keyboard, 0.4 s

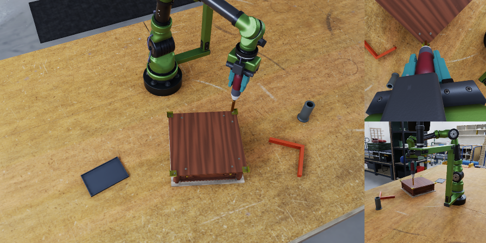R 194 838 753, -6 99 -9, -85 0 53, 33. Camera 1097, 1 81 58, 100 -1 0

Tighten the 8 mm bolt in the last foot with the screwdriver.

> d4 f4 w5 x10
